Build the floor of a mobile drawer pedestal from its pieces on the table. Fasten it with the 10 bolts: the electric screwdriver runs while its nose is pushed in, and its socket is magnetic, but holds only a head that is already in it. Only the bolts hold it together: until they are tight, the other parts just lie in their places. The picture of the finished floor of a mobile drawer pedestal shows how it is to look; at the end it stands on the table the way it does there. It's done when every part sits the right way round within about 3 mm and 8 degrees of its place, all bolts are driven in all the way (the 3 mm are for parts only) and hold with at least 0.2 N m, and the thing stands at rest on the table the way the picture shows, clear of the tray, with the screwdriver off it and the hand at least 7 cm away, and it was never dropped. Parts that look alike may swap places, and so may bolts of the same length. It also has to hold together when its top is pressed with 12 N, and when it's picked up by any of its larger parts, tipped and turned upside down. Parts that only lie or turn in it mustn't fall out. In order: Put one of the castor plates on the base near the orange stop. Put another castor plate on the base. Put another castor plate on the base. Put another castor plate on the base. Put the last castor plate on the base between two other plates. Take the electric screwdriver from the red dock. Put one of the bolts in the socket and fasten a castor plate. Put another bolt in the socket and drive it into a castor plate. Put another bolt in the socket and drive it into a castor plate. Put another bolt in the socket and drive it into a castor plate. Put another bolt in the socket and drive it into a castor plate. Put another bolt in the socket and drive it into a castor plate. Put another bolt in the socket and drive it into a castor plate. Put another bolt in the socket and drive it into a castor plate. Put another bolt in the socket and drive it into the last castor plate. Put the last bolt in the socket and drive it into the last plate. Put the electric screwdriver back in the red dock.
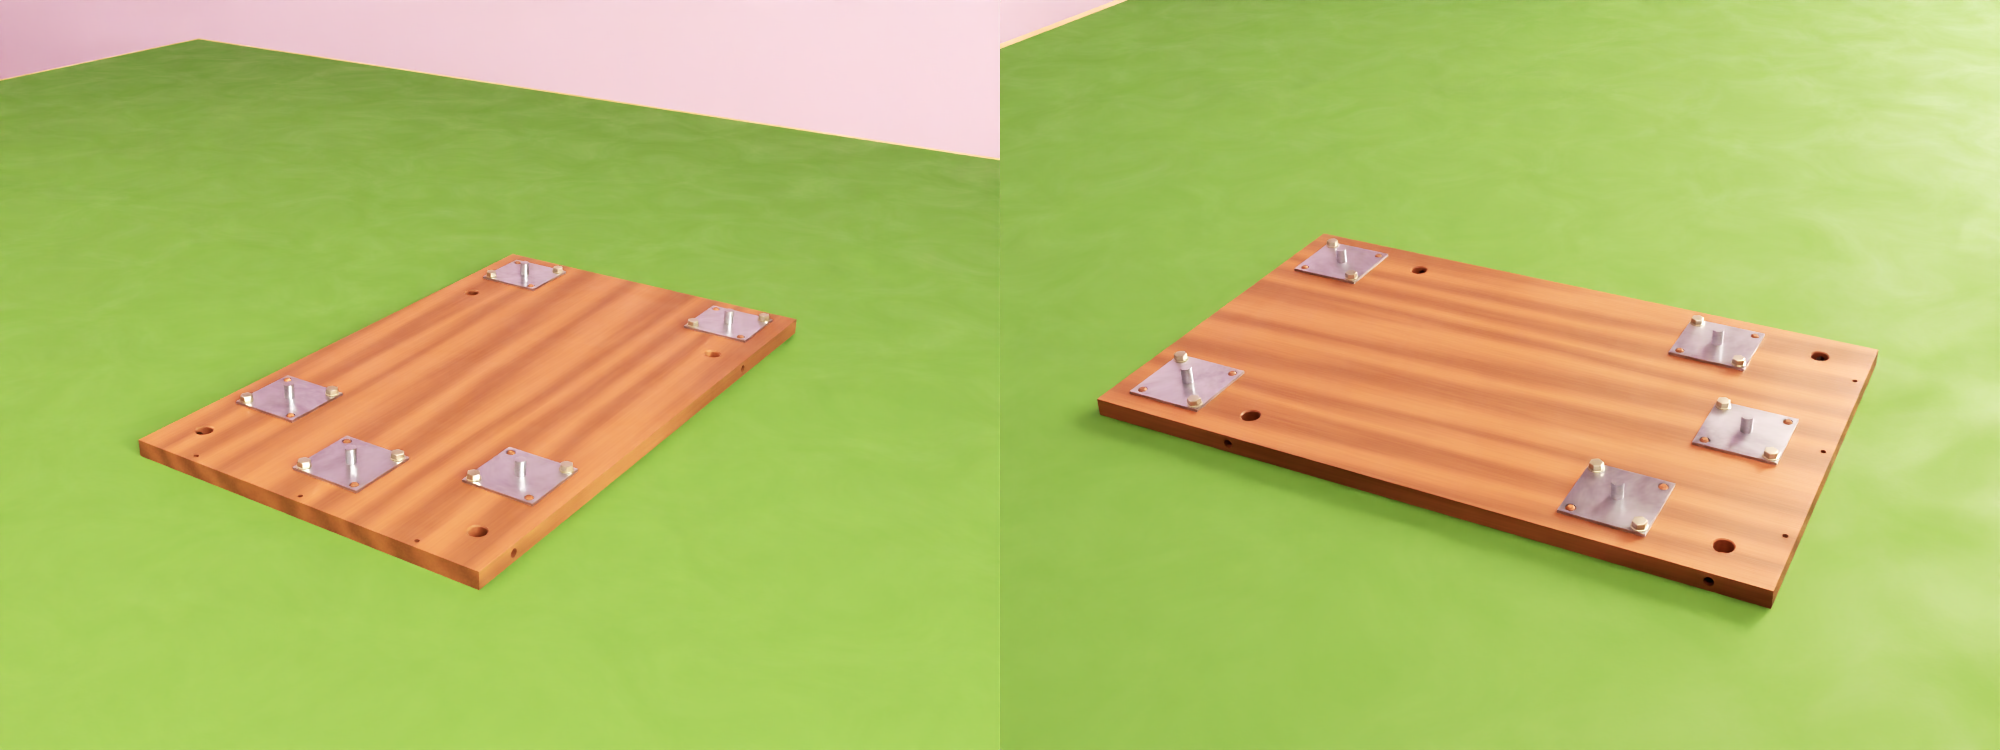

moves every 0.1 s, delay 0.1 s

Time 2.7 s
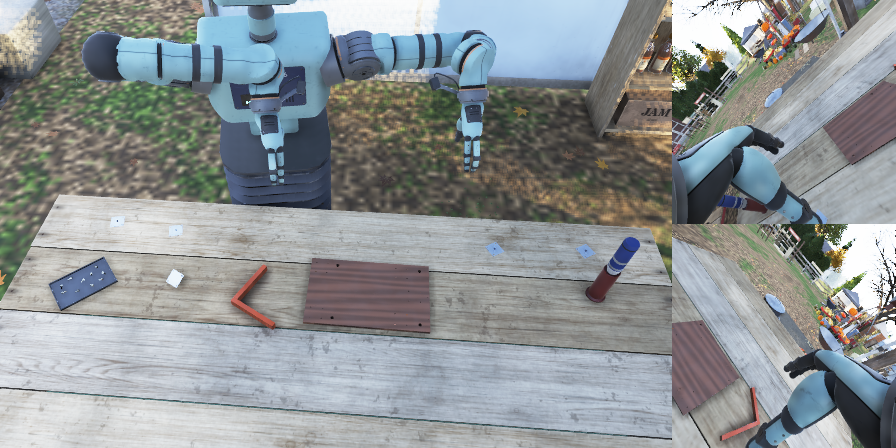C551 R468696452502600496510496401081t513490603i518589604m503589605e390638464 L570704466501600501491499600080t513510603i518411604m503411605e588690554

R499499501 L499498501
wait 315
R498502501e501499502 L499502501
R499509500e502500504 L499509500e499502502
R499514500 L499514500
R499513500e502506503 L498513501e499510501
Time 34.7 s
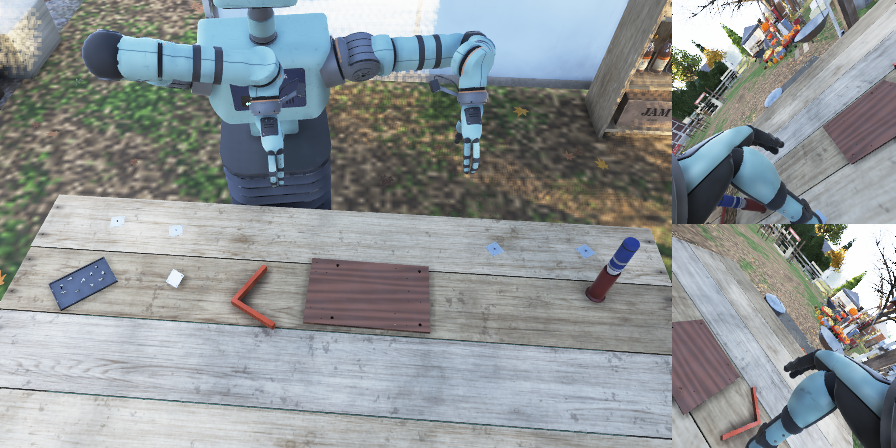C551 R468698452502600497510496401081t513490603i518589604m503589605e391638465 L570706466501600501491499600080t513510603i518411604m503411605e588691555

R499506502 L498506502
R498500503e501499506
Le500497501
hold
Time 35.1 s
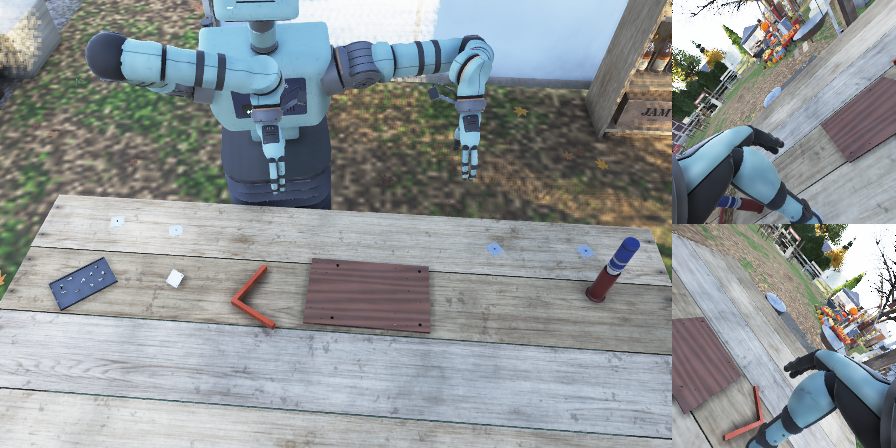C551 R468702451502600496510496401081t513490603i518589604m503589605e391639467 L570710465501600501491499600080t513510603i518411604m503411605e588695555

hold
hold
L499498500
B500507496
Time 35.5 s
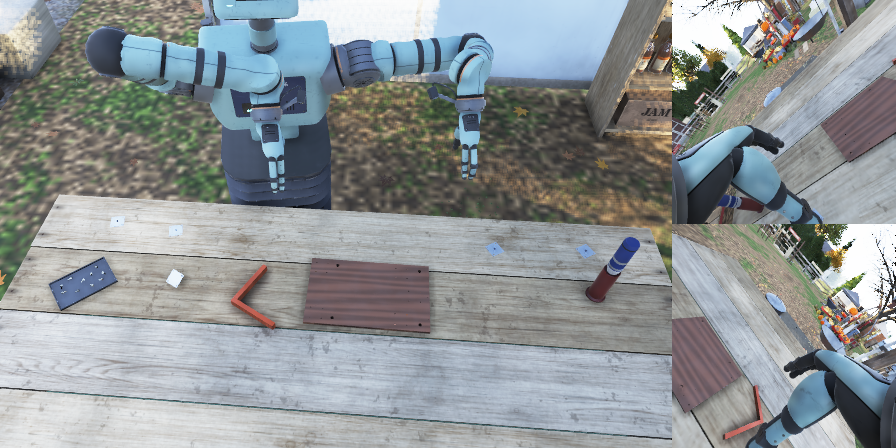C551 R468702452502600496510496401081t513490603i518589604m503589605e391638467 L570710466501600501491499600080t513510603i518411604m503411605e588694556

B501519490
B502532482
B503544476
B503553472
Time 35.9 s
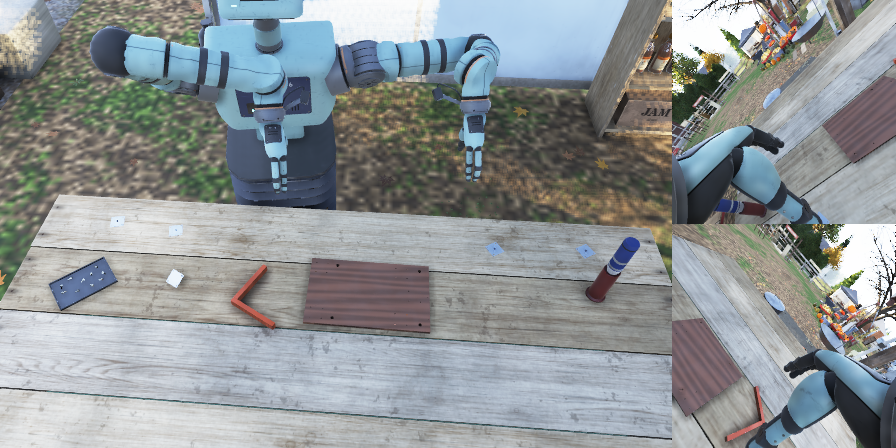C551 R471702452503600496507496400081t513490603i518589604m503589605e397638469 L573709462502600501494499600080t513510603i518411604m503411605e596694552

B503557469
B504558468
B504556470
B503549473
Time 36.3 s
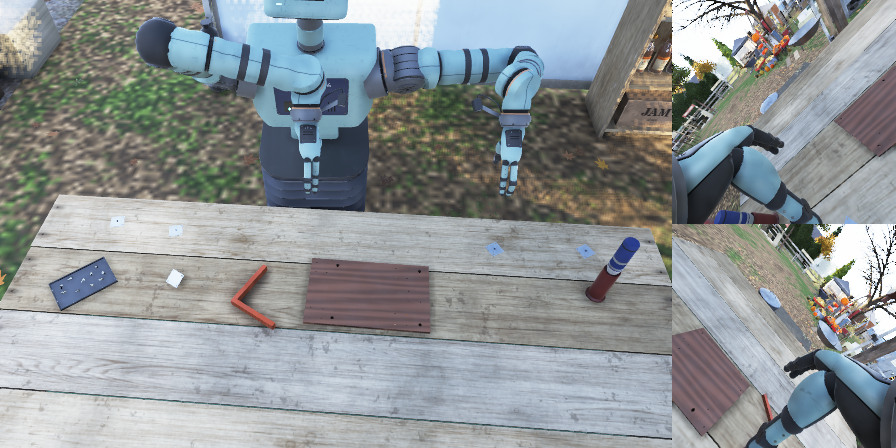C551 R491702451502600496496496400081t513490603i518589604m503589605e419638476 L594710451501600501504499600080t513510603i518411604m503411605e626694535

B502539479
B502526486
B501512493
hold
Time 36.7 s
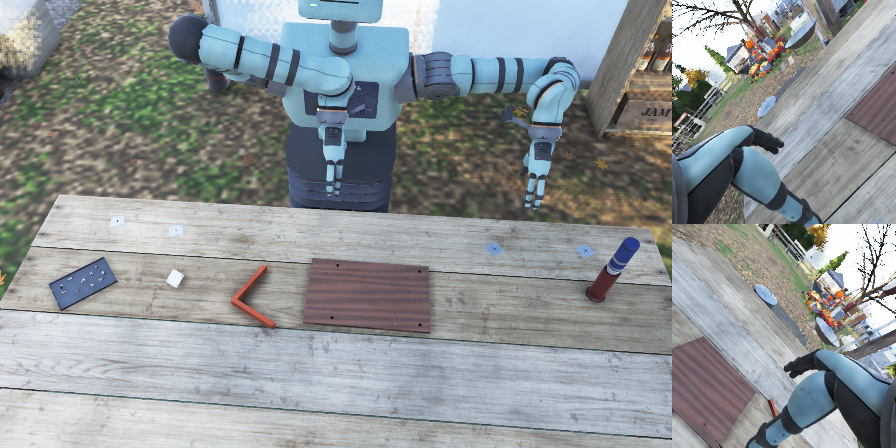C551 R501702449501600496491496400081t513490603i518589604m503589605e426638479 L603710443501600501510499600080t513510603i518411604m503411605e637693528

hold
hold
hold
hold
